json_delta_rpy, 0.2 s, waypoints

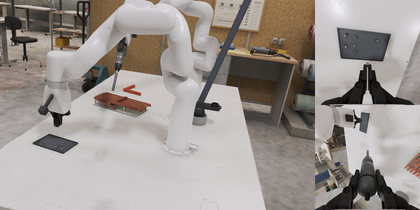R 397 128 354, -6 65 -76, 7 -76 -65, 35. L 545 455 93, 4 -5 -100, 100 -5 4, 2. Camera -16 1429 593, 15 -93 -35, -97 -20 10

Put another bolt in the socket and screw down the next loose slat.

{"right": {"position": {"x": 0.1, "y": -0.3, "z": 1.1}, "rotation": {"roll": 0.3, "pitch": 0.0, "yaw": 0.0}, "grip": 0.22}, "left": {"position": {"x": -8.6, "y": -6.9, "z": 5.0}, "rotation": {"roll": 2.0, "pitch": -0.2, "yaw": -9.5}, "grip": 0.01}}
